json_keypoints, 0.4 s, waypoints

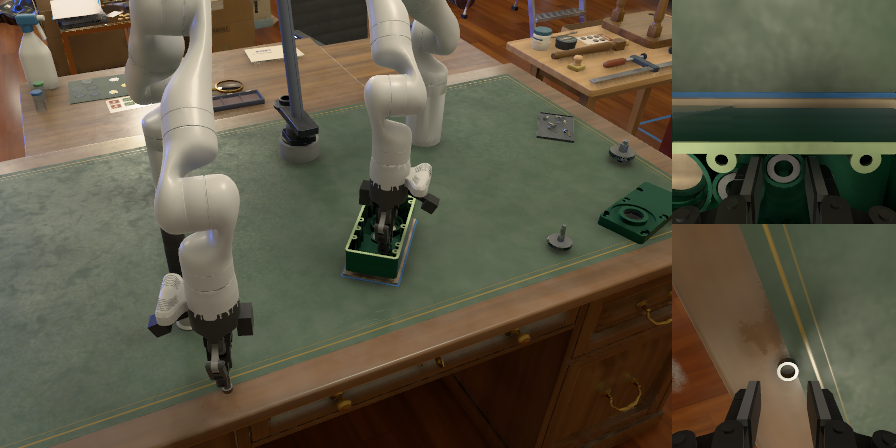R 654 -379 62, 0 0 -100, -94 34 0, 31. L 455 9 50, -1 0 -100, 78 -63 0, 28. Camera 1319 -482 829, -73 32 -60, 40 91 0
{"right": {"points": [653.7, -379.0, 181.8, 677.6, -387.9, 61.8, 630.0, -370.5, 61.7]}, "left": {"points": [455.8, 9.2, 170.1, 473.7, -5.9, 50.0, 436.4, 24.0, 50.2]}}

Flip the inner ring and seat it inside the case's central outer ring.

{"right": {"points": [664.5, -345.8, 169.7, 677.4, -383.5, 53.7, 629.7, -366.0, 53.8]}, "left": {"points": [456.1, 9.3, 210.1, 473.7, -6.0, 90.0, 436.4, 24.0, 90.2]}}
